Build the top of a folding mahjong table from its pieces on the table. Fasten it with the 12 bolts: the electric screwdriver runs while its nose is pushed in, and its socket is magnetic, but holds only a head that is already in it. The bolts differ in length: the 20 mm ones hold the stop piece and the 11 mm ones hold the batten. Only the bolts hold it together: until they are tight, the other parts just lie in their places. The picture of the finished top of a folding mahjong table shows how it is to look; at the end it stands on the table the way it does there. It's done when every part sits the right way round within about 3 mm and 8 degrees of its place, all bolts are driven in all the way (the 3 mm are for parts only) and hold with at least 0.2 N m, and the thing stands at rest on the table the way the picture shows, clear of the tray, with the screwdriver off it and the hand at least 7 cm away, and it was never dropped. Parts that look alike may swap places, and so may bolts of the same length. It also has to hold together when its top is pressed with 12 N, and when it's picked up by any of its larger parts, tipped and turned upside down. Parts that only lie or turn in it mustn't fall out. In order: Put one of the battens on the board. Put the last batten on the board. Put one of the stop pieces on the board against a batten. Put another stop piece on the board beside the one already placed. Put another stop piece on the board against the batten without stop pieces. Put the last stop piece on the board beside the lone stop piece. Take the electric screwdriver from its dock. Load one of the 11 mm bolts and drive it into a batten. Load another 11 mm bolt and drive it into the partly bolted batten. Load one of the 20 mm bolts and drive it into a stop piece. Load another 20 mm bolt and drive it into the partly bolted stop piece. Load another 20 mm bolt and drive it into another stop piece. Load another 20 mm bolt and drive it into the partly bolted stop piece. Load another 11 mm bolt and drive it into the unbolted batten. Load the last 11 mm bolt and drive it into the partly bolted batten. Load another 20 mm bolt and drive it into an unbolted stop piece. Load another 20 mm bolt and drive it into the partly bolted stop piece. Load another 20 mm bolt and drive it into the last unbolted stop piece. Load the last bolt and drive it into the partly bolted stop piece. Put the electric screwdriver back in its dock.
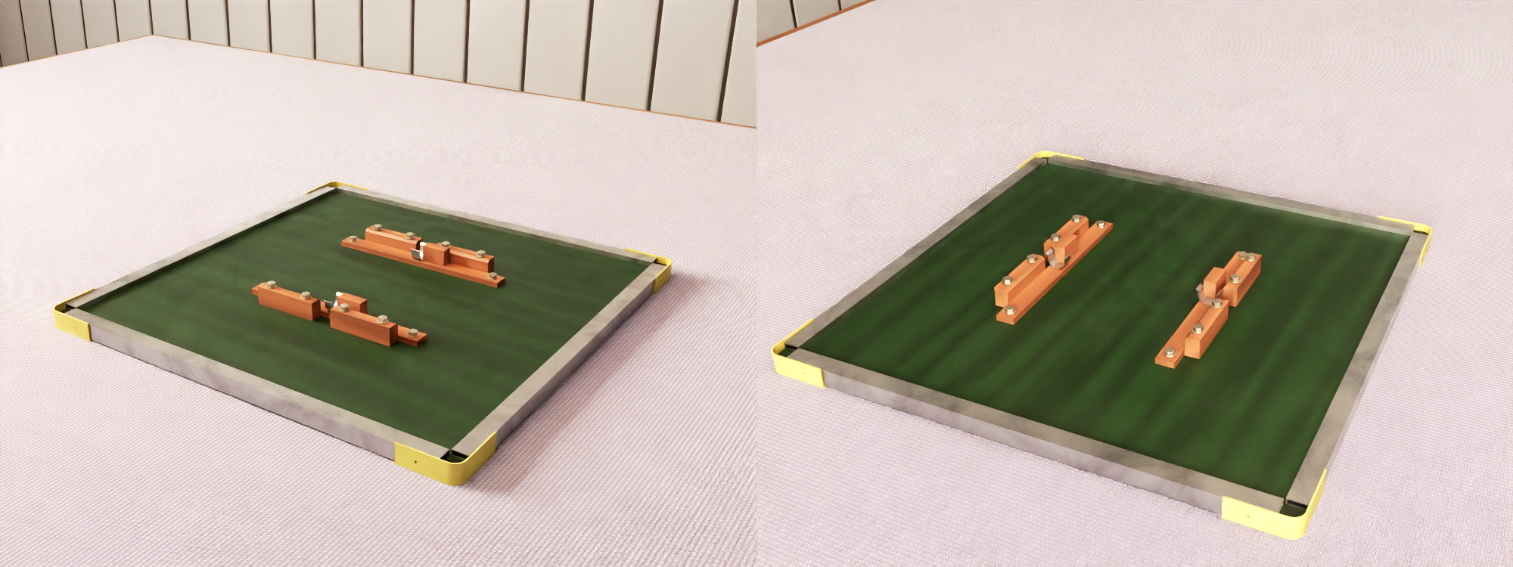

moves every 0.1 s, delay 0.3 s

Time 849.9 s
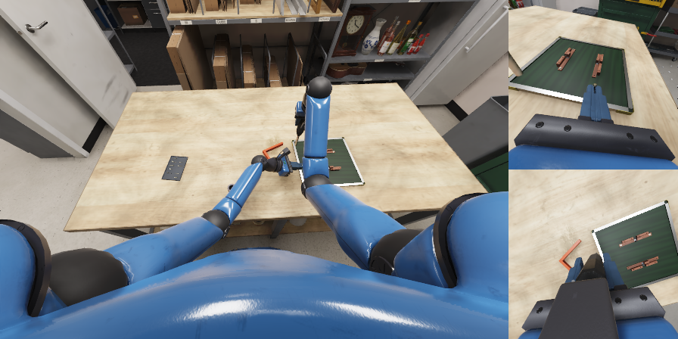C559 R552641396505594534599499488037e553632310 L557680364590538520519507402002e468644283

R454488501 L456490522503493493500
R455487501 L455495522502493493500
R455488500 L455500522501492493500
R455488500 L455502522500492494500
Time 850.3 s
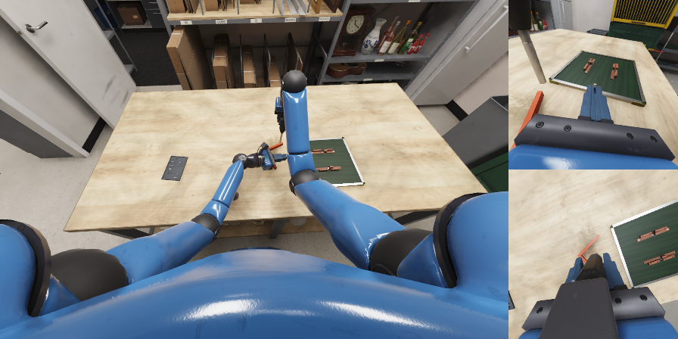C559 R532636397505594534599499488037e543629313 L538674374592525531530509405002e459647281

R456489501 L455503522500492494500
R460492500 L455502522500491494500
R466495500 L457503521500491494500
R472498500 L462503519500492495500
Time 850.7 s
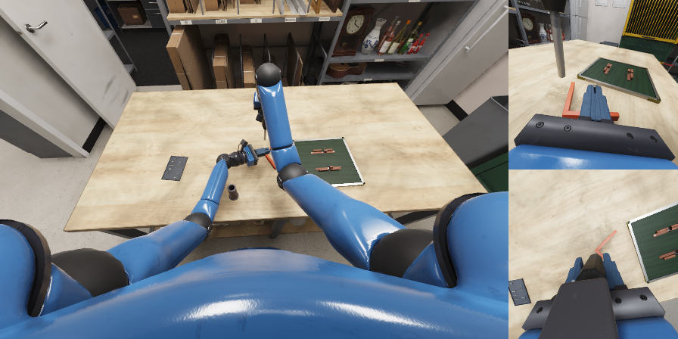C559 R514632397505594534599499488037e532623315 L520674383590517541540507409002e453647282

R479500500 L470502516500494496500
R487499500 L480501510499496498500
R493499500 L489500505500498499500
hold
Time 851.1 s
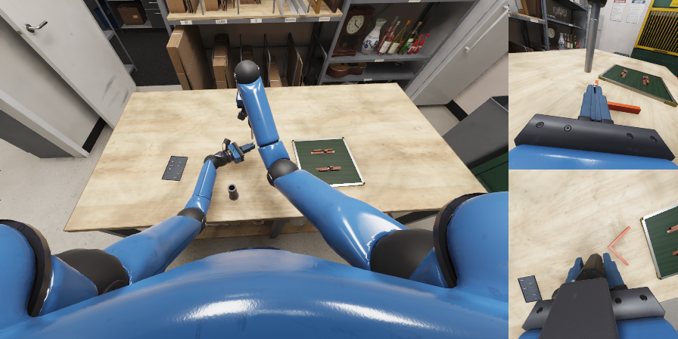C559 R497630398505594534599499488037e524618316 L499675393585508553553502415002e448645286

hold
hold
hold
hold
hold
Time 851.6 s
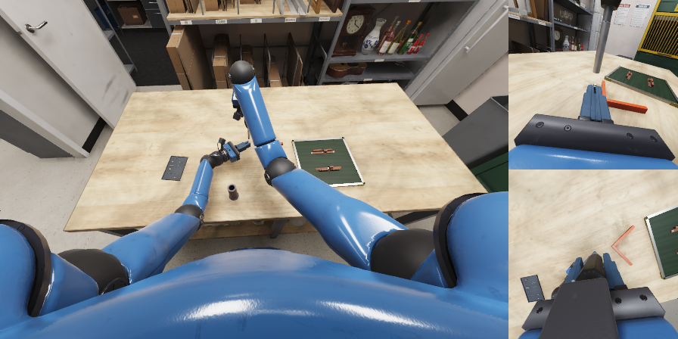C559 R494631398505594534599499488037e521617316 L495676395583507555555501416002e446644288

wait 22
R500500499
R499506498
R499511497
R500509498
R500505499 L500499500
R500503499
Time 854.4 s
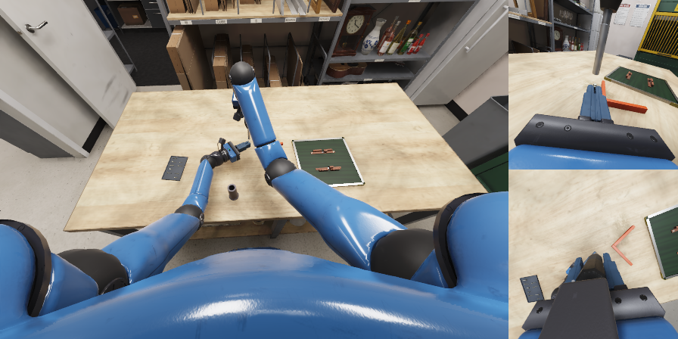C559 R494631398505594534599499488037e522618316 L495676395583507555555501416002e446644288

R500501499
R500500500
R500500501 L500498499
R499499499
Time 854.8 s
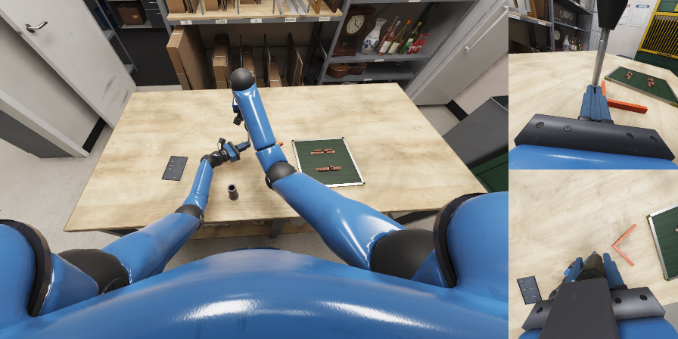C559 R494636398505594534599499488037e522620314 L495676395583507555555501416002e446644288

R498499497 L500498500500500499500
R500500496
R502500497
R503500499
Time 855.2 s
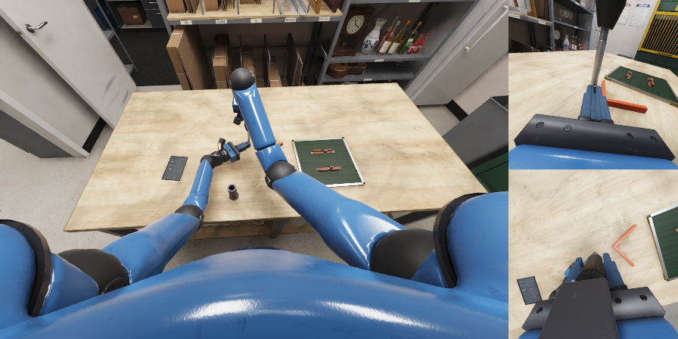C559 R494636398505594534599499488037e522620315 L495676395583507555555501416002e446644288

R503500502
R501500503
R498500502
R498501499
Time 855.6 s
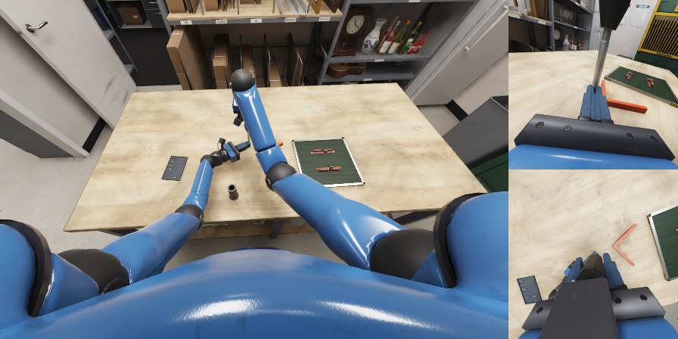C559 R494636397504594534599500488037e522620314 L495676395583507555555501416002e446644289

R499503497
R500504497
R500504498
R500504499
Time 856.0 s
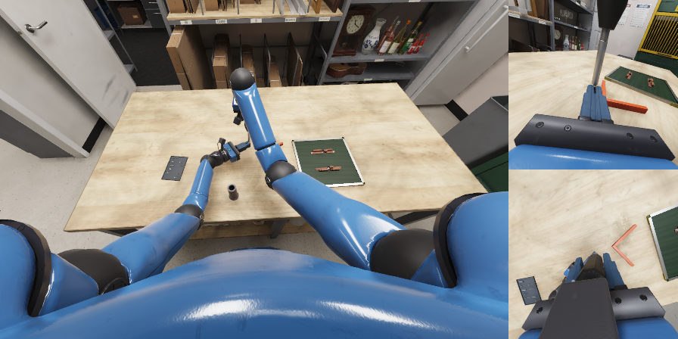C559 R494636398505594534599499488037e522620315 L495676395583507555555501416002e446644288

hold
hold
L500497499
hold
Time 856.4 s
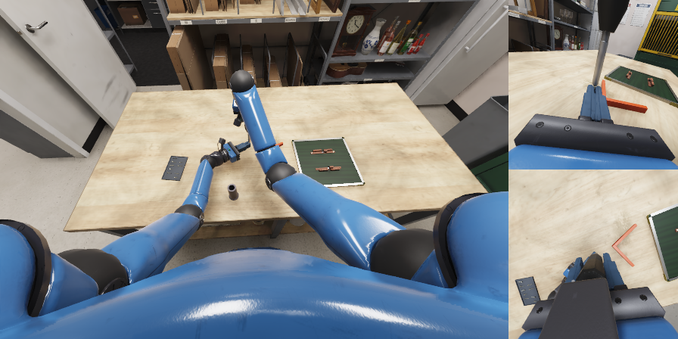C559 R494637397505594534599499488037e522620314 L495676395583507555555501416001e446644289

hold
R501499499
R501497499
hold
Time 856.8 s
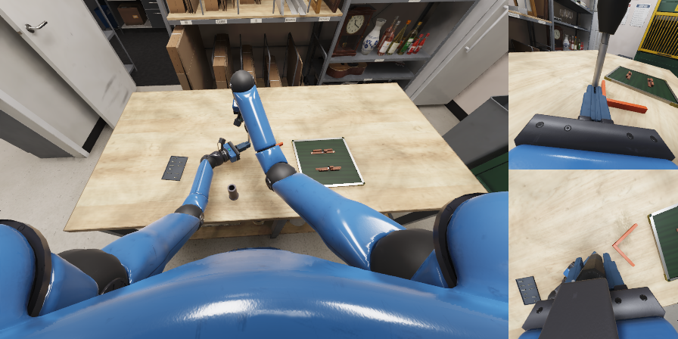C559 R494637397505594534599499488037e522620314 L495676395583507555555500416002e446644288

hold
hold
hold
hold
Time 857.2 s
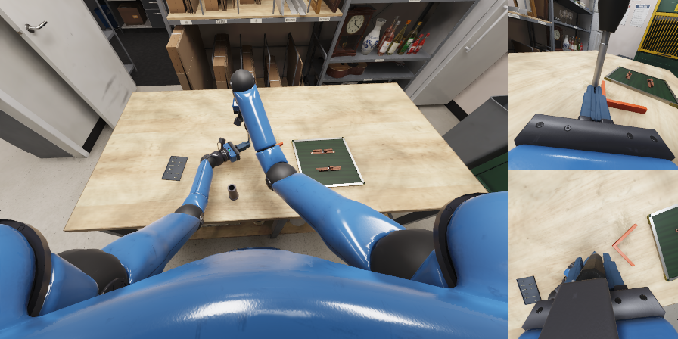C559 R494636397504594534599500488037e522620314 L495676395583507555555501416001e446644288

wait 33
L500499499500500500515
L500499499500500500512
hold
hold
hold
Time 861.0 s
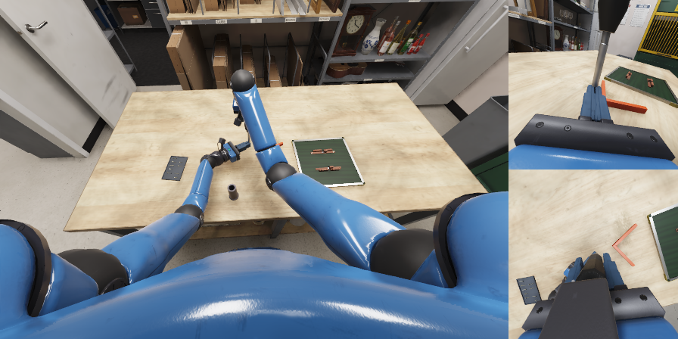C559 R494636397504594534599500488037e522620314 L495676395583507555555501416001e446644288

hold
hold
hold
hold
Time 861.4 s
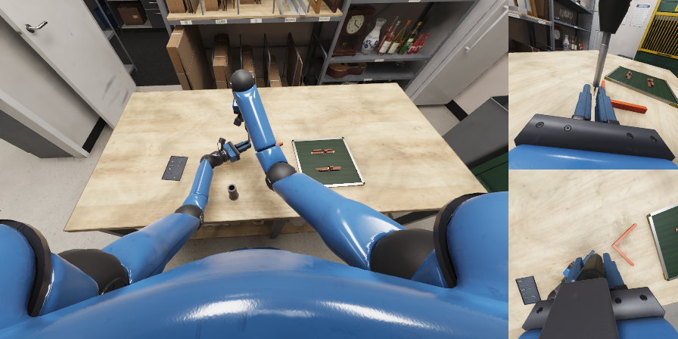C559 R494637397505594534599499488037e522620314 L495676395583507555555501416013e446644288

hold
R500498500 L499499499
R500494500 L496499497
R505492499 L491499495501500501500
R516492499 L483499493503500504500
R528495499 L474498493506500508495
R540499500 L466498493509500514500
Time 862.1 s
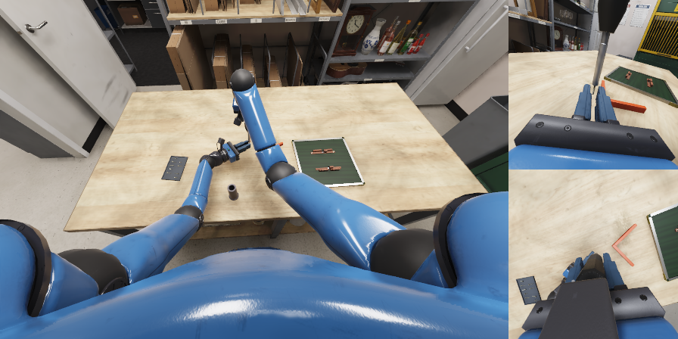C559 R494636397505594534599499488037e522620314 L494676394583507555555501416013e446644288

R547503501 L459497496511500521500
R549505500 L454497498512500525500
R549505500 L451497499511500527500
R549506500 L449498499510500529500
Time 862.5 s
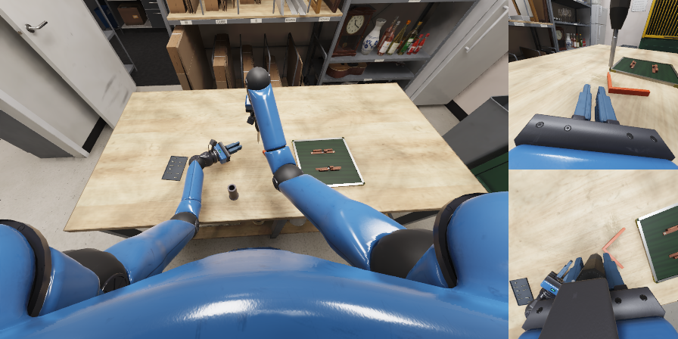C559 R506635398504594534599500488037e528623315 L483675392582513556554515417013e442647283

R549506500 L448498500508500529500
R549505500 L447498500506499529500
R549505500 L447500500504499529500
R549504500 L448503499500500528500
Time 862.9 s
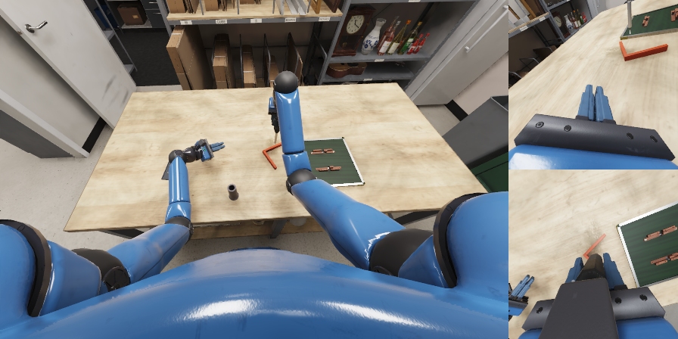C559 R528638398504594534599500488037e540628313 L461674392572535560540549423006e437648279

R549504500 L448507499497500527500
R549505500 L447511499494500527500
R550506501 L448513498491500525500
R550505501 L449513497489500524500
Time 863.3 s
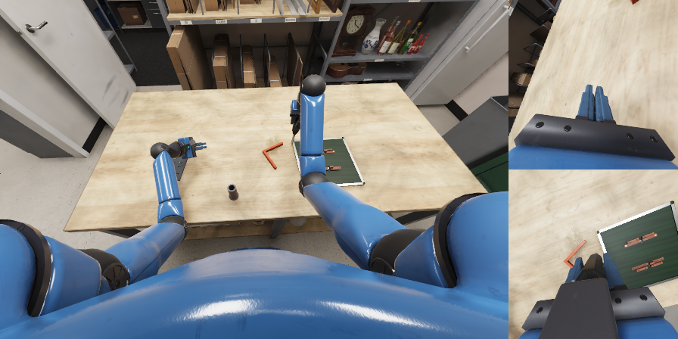C559 R553641398504594534599500488037e551631312 L434675391548562562511566426006e433647280

R546504500 L449514496486500523500
R537505499 L448513496482501521500
R526504499 L456511496482501516500
R511502499 L475507496485501508500
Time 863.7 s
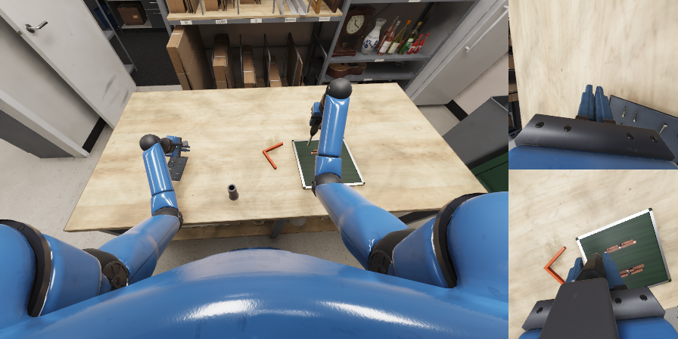C559 R575644399504594534599500488037e562631311 L411681390520583551487554417006e429644286

R502500500 L489504497487501502500
R500499499 L493502497488501500500
L493501497489501500500
R501499499 L493501497489501500500
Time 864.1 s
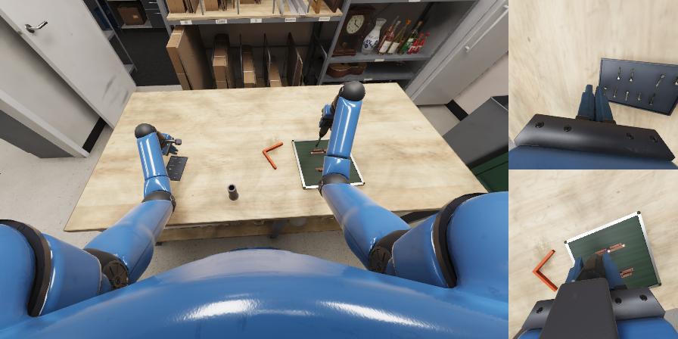C559 R584647398504594534599500488037e567631310 L395685388504596529477529407006e424635297

L493501497489501499500
R500499499 L493501497489501499500
R500499499 L492501497488500500500
L492500496490501500500
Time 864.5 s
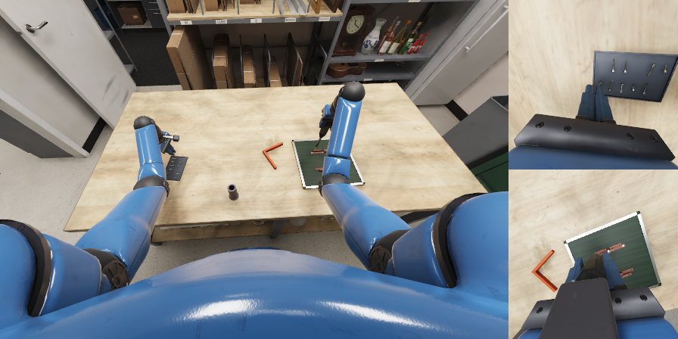C559 R585647399505594534599499488037e567631310 L392686387505599512476513404006e420626306

R501499499 L490500498497502503500
L488502499503501507500
R500498499 L493501500503501505500
L498500500
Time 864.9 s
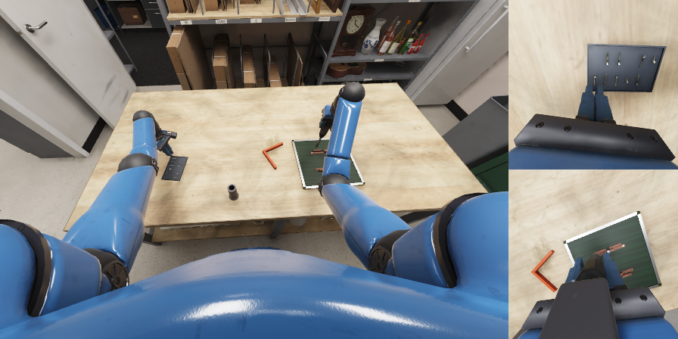C559 R585647398505594534599499488037e567631310 L388686386505600497474498403006e416610316

L499499500501500501500
hold
hold
hold
